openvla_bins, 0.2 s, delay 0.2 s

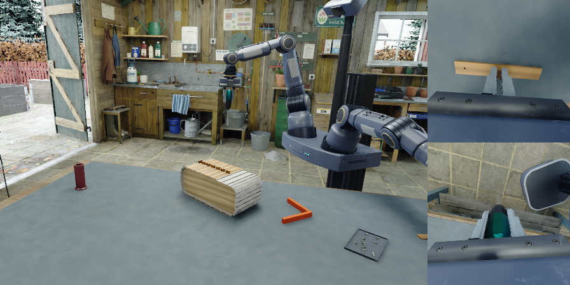R 82 -234 1657, -4 96 28, 100 1 9, 31. L 707 355 835, -3 96 28, 75 -17 64, 7. Base. Camera 567, 3 -96 -28

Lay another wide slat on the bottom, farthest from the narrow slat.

128 128 128 128 128 128 0 106 109 137 130 128 129 0 128 128 128
